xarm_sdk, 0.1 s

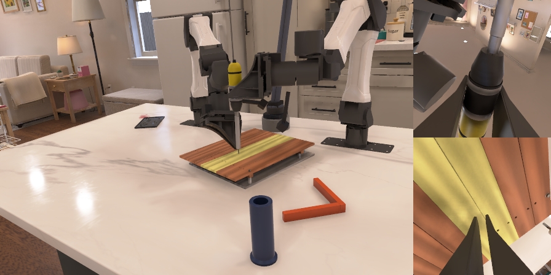R 351 63 66, 36 26 -90, 40 82 40, 9. L 412 108 227, 42 -91 2, 91 42 5, 32. Camera 1110 585 411, -73 -60 -32, -61 79 -10
right.set_servo_cartesian([351.1, 62.7, 66.3, 155.8, 10.9, 148.9])
right.set_gripper_position(107)
left.set_servo_cartesian([412.4, 108.4, 227.3, 71.1, 87.0, 5.8])
left.set_gripper_position(359)

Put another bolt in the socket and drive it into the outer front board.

right.set_servo_cartesian([348.3, 65.1, 62.9, 156.2, 11.5, 149.4])
left.set_servo_cartesian([420.1, 115.5, 219.9, 64.6, 88.8, -0.3])
left.set_gripper_position(300)
